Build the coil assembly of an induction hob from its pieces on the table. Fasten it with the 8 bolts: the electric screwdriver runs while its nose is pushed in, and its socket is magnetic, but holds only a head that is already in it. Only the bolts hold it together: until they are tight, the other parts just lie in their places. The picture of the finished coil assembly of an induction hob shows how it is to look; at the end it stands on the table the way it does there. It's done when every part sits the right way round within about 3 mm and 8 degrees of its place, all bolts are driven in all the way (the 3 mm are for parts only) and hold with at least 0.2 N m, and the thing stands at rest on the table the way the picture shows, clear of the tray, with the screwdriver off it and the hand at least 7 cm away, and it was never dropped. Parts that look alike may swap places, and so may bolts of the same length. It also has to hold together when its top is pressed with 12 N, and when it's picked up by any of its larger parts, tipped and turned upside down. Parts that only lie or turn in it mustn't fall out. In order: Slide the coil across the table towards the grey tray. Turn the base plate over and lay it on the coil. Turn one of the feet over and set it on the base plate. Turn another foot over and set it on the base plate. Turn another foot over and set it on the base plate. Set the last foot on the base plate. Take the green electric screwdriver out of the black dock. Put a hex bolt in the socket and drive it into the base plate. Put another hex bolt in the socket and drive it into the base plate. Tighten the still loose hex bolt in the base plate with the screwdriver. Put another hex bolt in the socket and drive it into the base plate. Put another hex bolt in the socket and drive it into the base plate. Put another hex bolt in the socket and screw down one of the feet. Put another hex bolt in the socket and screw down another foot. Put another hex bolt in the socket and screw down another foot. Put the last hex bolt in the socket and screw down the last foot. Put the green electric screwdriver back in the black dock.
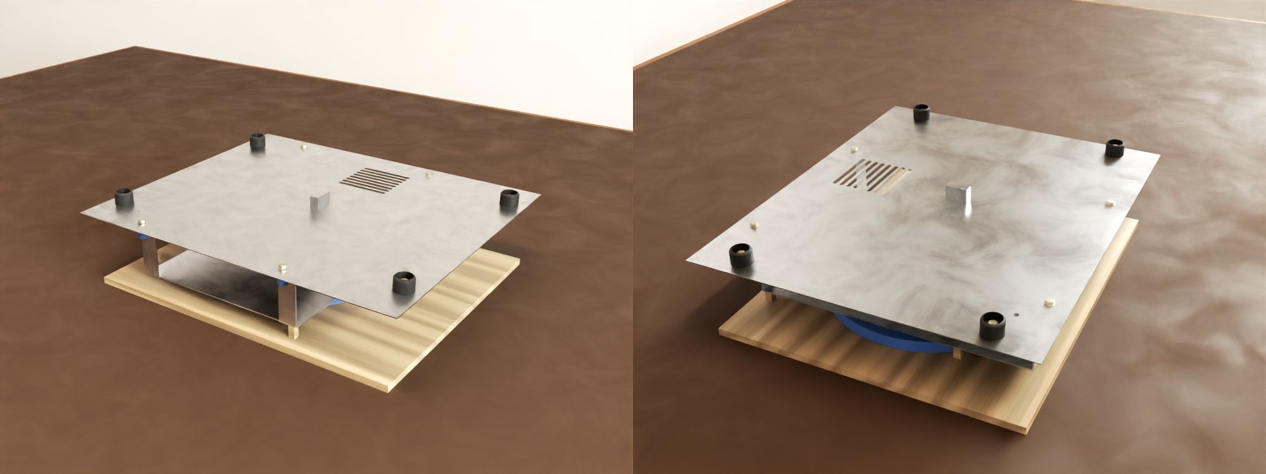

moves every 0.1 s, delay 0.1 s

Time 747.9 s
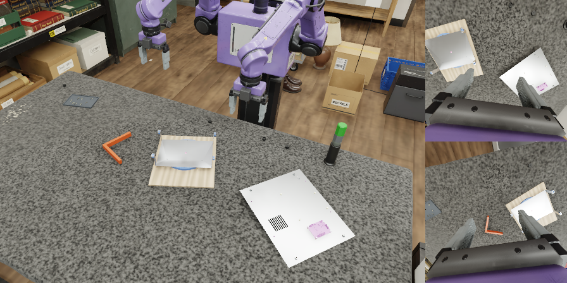C541 R448658544499600500591500457094e502573601 L534667472500600500590500457094e585585533

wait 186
R500504497500503500460
R501510492500508500460
R501519485500515500460e496507482
R501527477500522500485e491509478
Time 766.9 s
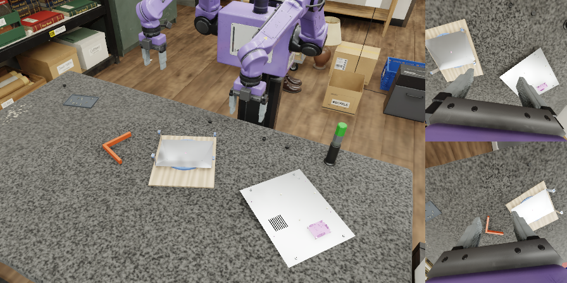C541 R448659543500600500589500454053e501574599 L534666472500600500590500457094e585585533

R502536471500528500500e485512473
R503543465500533500500e483516467
R504547463500536500500e482520465
R505548461499538500500e482523464
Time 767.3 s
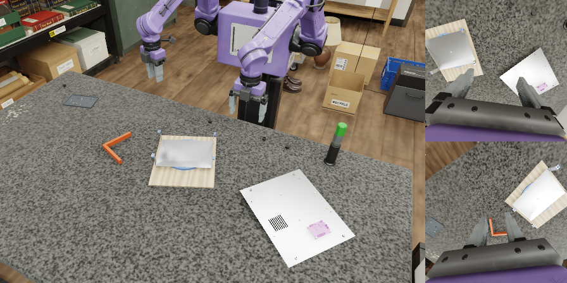C541 R448668535500600501575501433038e497578590 L534667472500600500590500457094e585585533

R506547462499538501500e480525468
R506546463499537501500
R505543467499534500500e486529470
R504538471499530500500e488527474
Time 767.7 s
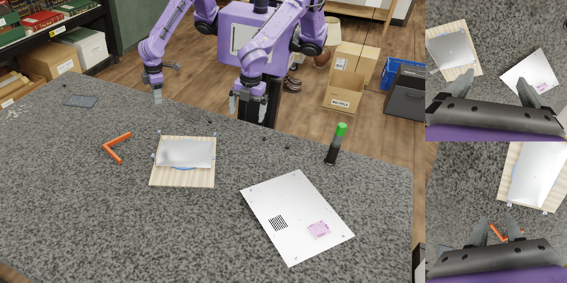C541 R450687520499600501532501405038e491587577 L534667472500600500590500457094e585585533

R503531476499524500500
R502522482499518500500
R502514488499511500500
hold
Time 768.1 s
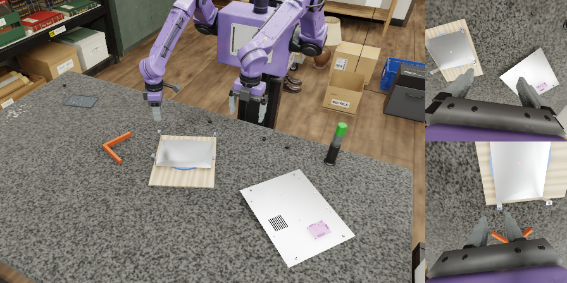C541 R451699511500600501501501400038e487596569 L534667472500600500590500457094e585585533

hold
hold
hold
hold
hold
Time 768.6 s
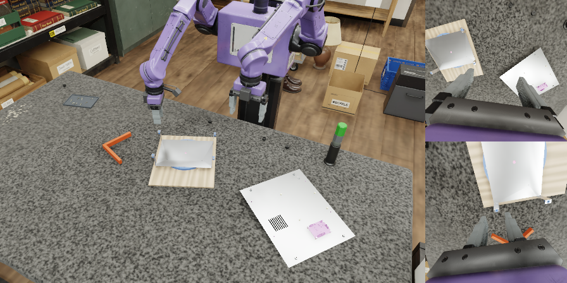C541 R451700509500600500497500400038e488597568 L534667472500600500590500457094e585585533

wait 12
R500505500
R499513500
R499524500
R499533499
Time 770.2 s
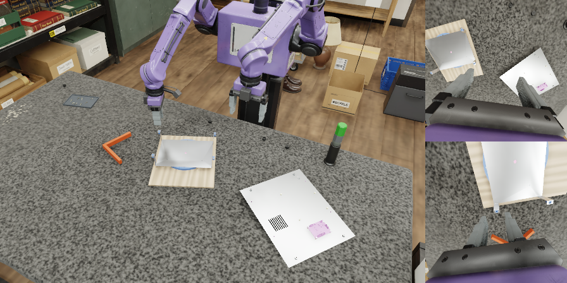C541 R451703510500600500497500400038e487598567 L534667472500600500590500457094e585585533

R500537499
R501535499
R501527500
R502519500
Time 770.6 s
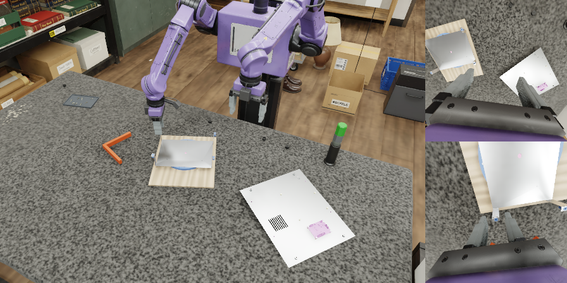C541 R451715509500600501497501400038e485605563 L534667472500600500590500457094e585585533

R501513499
R501510499500500501500
R500507500
hold
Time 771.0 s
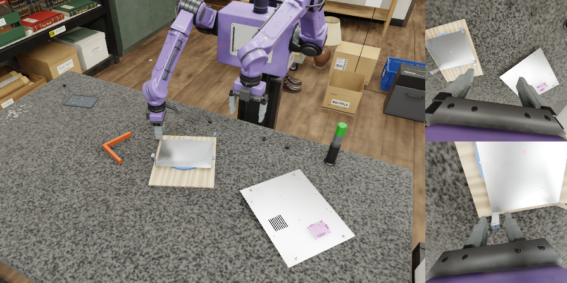C541 R451720509500600500497500400038e484608561 L534667472500600500590500457094e585585533

hold
hold
R500499500500500500462
hold
hold
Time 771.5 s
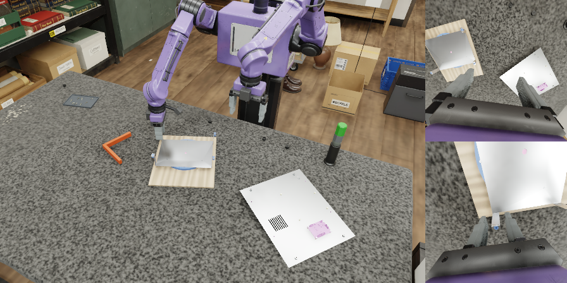C541 R451721509499600501497500400035e484609561 L534667472500600500590500457094e585585533

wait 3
R499500501
R498500504
R495500508
R493500513
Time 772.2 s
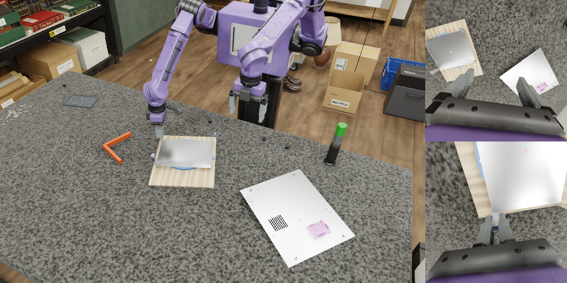C541 R451721509500600500497500400016e484609561 L535667471500600501590500457094e585585533

R490500517500500500500
R488500521
R486500524
R484500526
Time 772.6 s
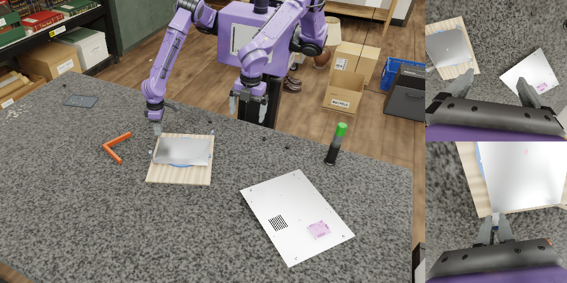C541 R448721514499600500496500400016e483606563 L535667471500600501590500457094e585585533

R483500527
R482500529
R482500530
R482500530
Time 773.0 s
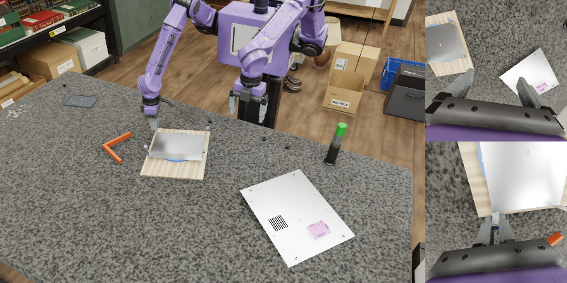C541 R443721523500600500496500400016e479603566 L535667471500600501590500457094e585585533

R483499530
R483499530
R484498528
R485498526
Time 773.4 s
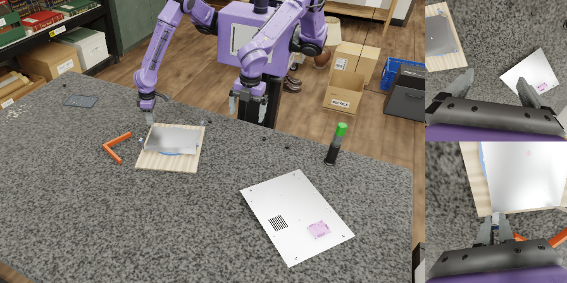C541 R437721533500600500496500400016e474600570 L534667472500600501590500457094e585585533

R487498523
R488499521
R490499518
R492499515
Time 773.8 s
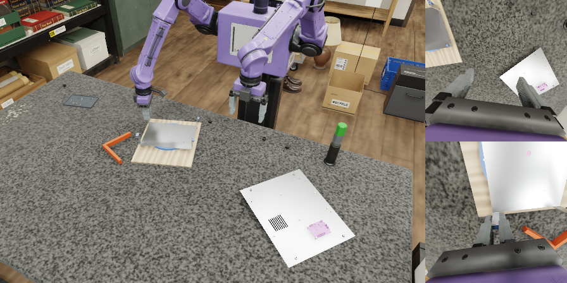C541 R433721541500600500496500400016e470598573 L534667471500600501590500457094e585585533

R494500512
R495500510
R497500507500499500521
R498500505
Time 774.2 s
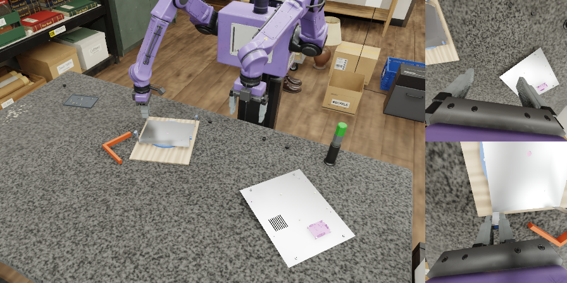C541 R431721544500600500496500400016e468597575 L535667471500600501590500457094e585585533

hold
hold
hold
hold
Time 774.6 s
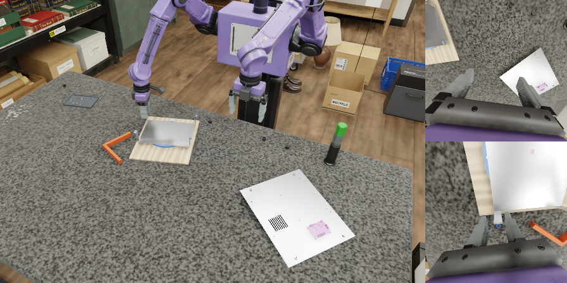C541 R430721545500600500497500400037e468597576 L534667472500600500590500457094e585585533

R500494500
R499484500
R499471500
R500460500
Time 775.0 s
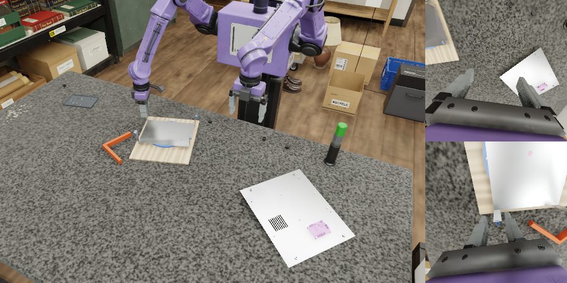C541 R430718545500600500497500400037e469596576 L534667472500600500590500457094e585585533

R501456500
R501459501
R500470501
R500484500
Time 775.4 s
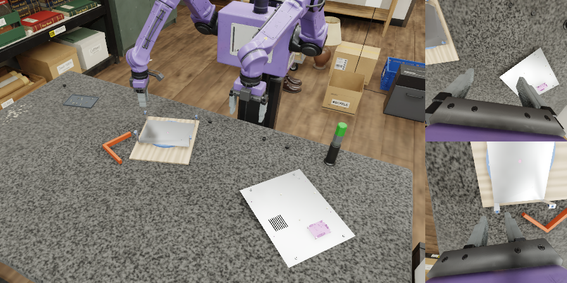C541 R430703545499600500497499400037e474588582 L534667472500600500590500457094e585585533

hold
hold
R500500500
hold
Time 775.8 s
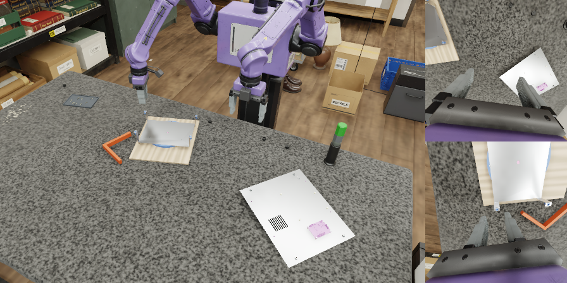C541 R430701545500600500497500400037e476586583 L534667472500600500590500457094e585585533

hold
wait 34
R501498501500498500500
R503494503500493500500
R505488506500485500500
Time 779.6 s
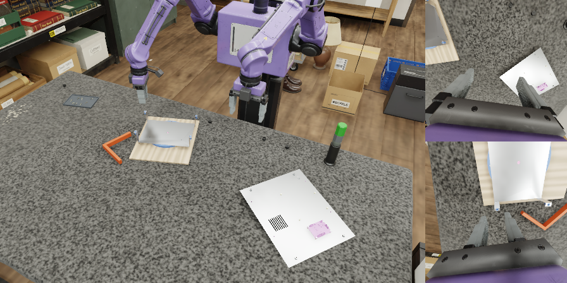C541 R430700545499600500498500400037e476586583 L534667472500600500590500457094e585585533

R508483509500477500500
R511479511500469500500
R514476513501464500500
R515473514501460500500
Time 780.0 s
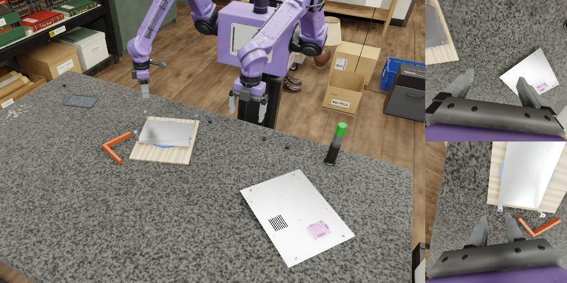C541 R433694548499600500527500404037e477582589 L534667472500600501590500457094e585585533

R515471514501459500500
R515471514500459500500
R514473514500461500500
R513476512500465500500e505490532
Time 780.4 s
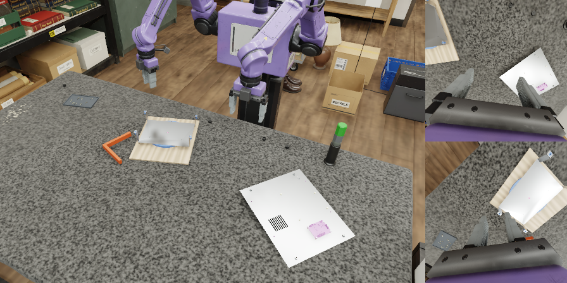C541 R439684553499600500570500428037e479576602 L534667472500600501590500457094e585585533

R510480510501471499500e516492515
R508485507501479499500e528494497
R504491503501488500500
hold
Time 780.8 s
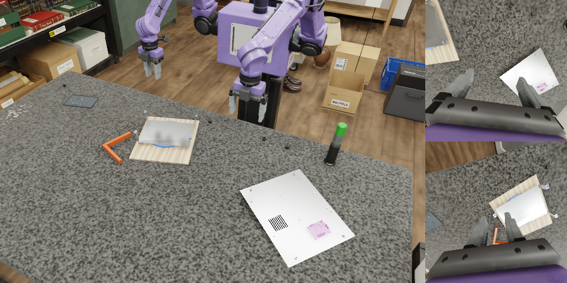C541 R442678557499600500590500456037e483572609 L534666472500600500590500457094e585585533

hold
hold
hold
hold
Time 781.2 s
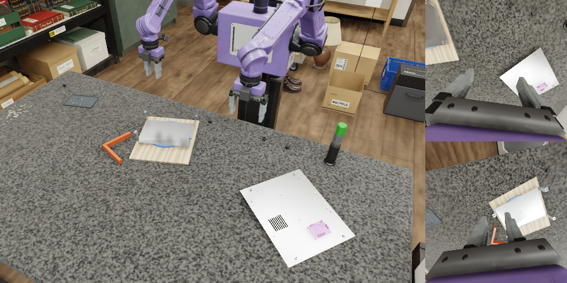C541 R442677557499600500591501458037e487572607 L534667472500600500590500457094e585585533

R501500500
L500500500 B500500498
R499500503500501500500e503500499 L497500501500501500500 B500500493
R497500507500502500500e508500497 L492500502 B500500485
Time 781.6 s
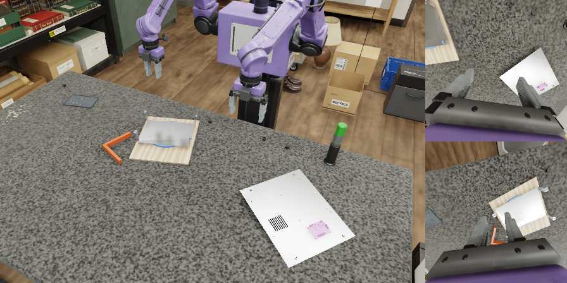C541 R442677557499600500590501457037e486572607 L534667472500600500590500457094e585585533

R494500512500503500500e512500495 L486500503500503500500 B500500478
R493500515500503500500e513500494 L482499504500503500500 B500500472
R493500516500503500500e512500494 L481499505500504500500 B500500466
R494500516500504500500e510500495 L482500505500504500500 B500500459
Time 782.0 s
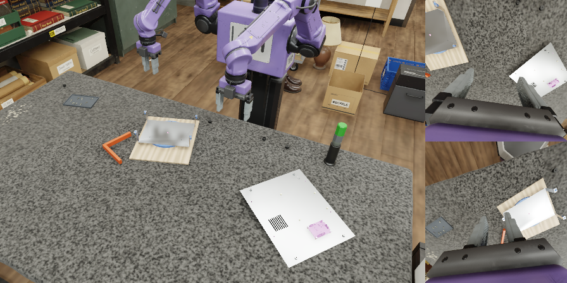C541 R437677569499600500586501449037e489572610 L520667475500600501586501448094e579586531

R495500516500504500500e508501495 L483500506500504500500 B500500453
R495500516500504500500e507501496 L483500507500503500500 B500500447
R497500516500503500500e506501496 L484500507500503500500 B500500442
R497500515500503500500 L485500507500503500500 B500500437
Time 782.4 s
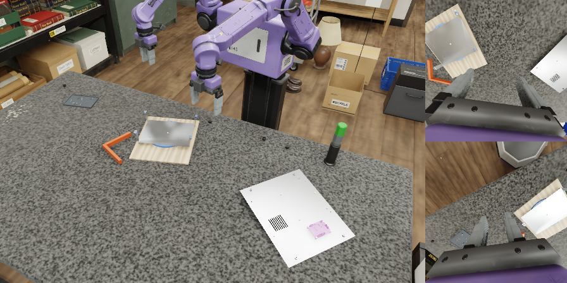C541 R431677592499600500575501434037e493572617 L496667485500600501575500434094e565588530

R498500514500503500500e504500497 L487499508500503500500 B500500433
R499500513500503500500 L488500508500503500500 B500500428
R500500513500503500500e504501496 L489500509500503500500 B500500424
R501500512500502500500 L490500508499503501500 B500500420
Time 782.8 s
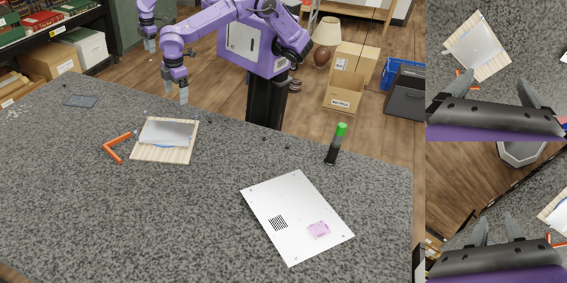C541 R429677618499600500561501420037e496572629 L472667500501600501560500420094e546590532

R501500511500502500500 L492499508 B500500417
R502500509500502500500e502500497 L494500508500502501500 B500500414
R502499509500502500500 L495499507500502500500 B500500412
R503499507 L496500506 B500500411
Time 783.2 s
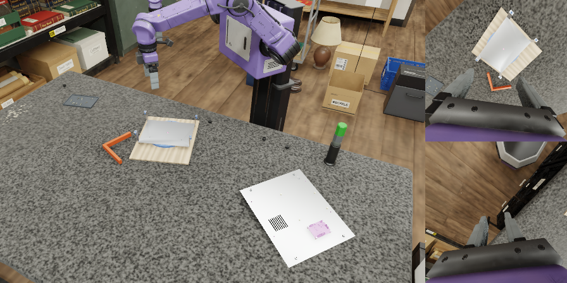C541 R436677656499600500535500406037e502572643 L443667531500600501535501406094e526591539

R503500505500501500500 L497500505 B500500410
R503500504500501500500 L498500504500501500500 B500500409
R502500503 L499499504 B500500408
R502499502 L499499503 B500500408
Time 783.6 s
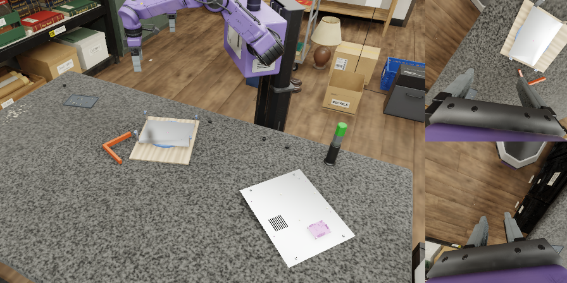C541 R452677688500600500509500400037e511572657 L425667566501600500508500400094e508592551

R501500501 L500500501 B500500409
R500500500 L500500499 B500500411
R499500498 L501500497 B500500413
R497499497 L501499495500499500500 B500500415
